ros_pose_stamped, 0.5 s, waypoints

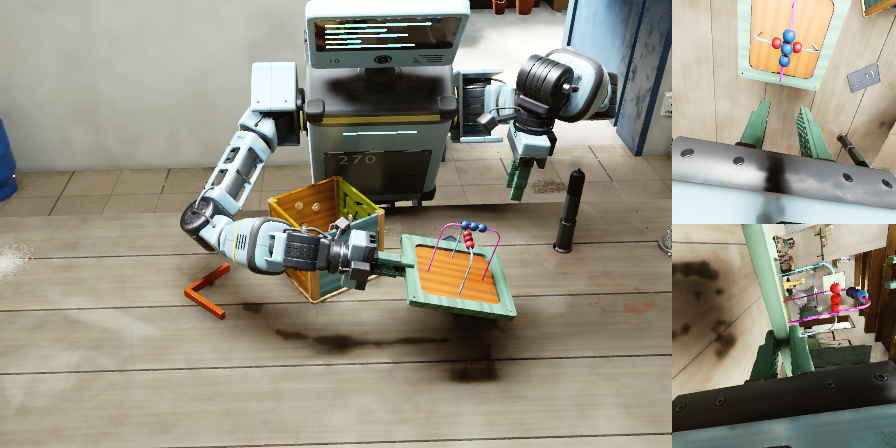R 551 28 207, 3 98 -20, 1 20 98, 14. L 550 217 385, 0 -11 -99, -100 6 -1, 33. Base. Camera 1606 -111 1049, -82 0 -57, 2 100 -2
right_pose: {position: {x: 0.5513, y: 0.0279, z: 0.2072}, orientation: {x: 0.012, y: 0.775, z: 0.632, w: 0.006}}
right_gripper: {position: 0.0139}
left_pose: {position: {x: 0.5496, y: 0.2169, z: 0.3850}, orientation: {x: 0.684, y: -0.728, z: 0.040, w: 0.038}}
left_gripper: {position: 0.0328}
base: {forward: 0.0000, left: 0.0000, turn_left: 0.000}

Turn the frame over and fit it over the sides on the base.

right_pose: {position: {x: 0.5726, y: 0.0338, z: 0.2284}, orientation: {x: 0.003, y: 0.886, z: 0.465, w: -0.001}}
right_gripper: {position: 0.0000}
left_pose: {position: {x: 0.5504, y: 0.2585, z: 0.3840}, orientation: {x: 0.684, y: -0.727, z: 0.039, w: 0.038}}
base: {forward: -0.0001, left: -0.0001, turn_left: 0.000}
